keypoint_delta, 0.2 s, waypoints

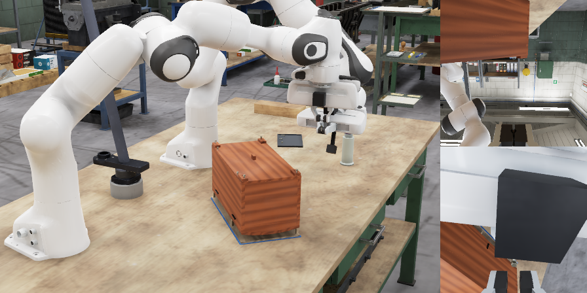R 287 495 1745, 0 100 0, 92 0 -39, 11. L 293 536 1755, -50 15 -85, 86 0 -51, 2. Camera 757, 0 32 95, 100 1 0

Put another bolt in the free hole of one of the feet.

R500510498500500500500500500 L500500500496502503504502498
